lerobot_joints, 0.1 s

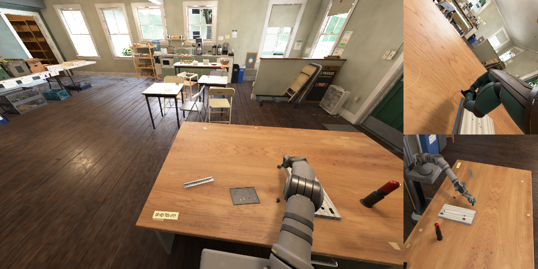R joints 23 64 -11 57 62 17 -69, 671 -280 62, 19 -14 -97, 96 -16 22, 0, tips 15 34 90, 16 44 92, 6 37 57. Torso joints 507. Base. Camera 27 170 734, 80 11 -59, 13 -99 0
{"j1.pos": 22.6, "j2.pos": 64.1, "j3.pos": -10.6, "j4.pos": 57.4, "j5.pos": 62.1, "j6.pos": 17.1, "j7.pos": -68.6, "grip.pos": 0, "thumb_x.pos": 14.8, "thumb_y.pos": 33.8, "thumb_z.pos": 89.7, "index_x.pos": 15.9, "index_y.pos": 43.8, "index_z.pos": 91.5, "middle_x.pos": 5.7, "middle_y.pos": 37.2, "middle_z.pos": 56.6, "t1.pos": 506.6, "forward.pos": 0.0, "left.pos": 0.0, "turn_left.pos": 0.0}

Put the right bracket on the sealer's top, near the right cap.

{"j1.pos": 24.6, "j2.pos": 65.1, "j3.pos": -16.0, "j4.pos": 56.2, "j5.pos": 56.9, "j6.pos": 23.4, "j7.pos": -68.0, "grip.pos": 0, "thumb_x.pos": 14.9, "thumb_y.pos": 36.1, "thumb_z.pos": 88.8, "index_x.pos": 16.8, "index_y.pos": 41.2, "index_z.pos": 90.7, "middle_x.pos": 5.7, "middle_y.pos": 37.2, "middle_z.pos": 56.5, "t1.pos": 506.6, "forward.pos": 0.0, "left.pos": 0.2, "turn_left.pos": 0.0}
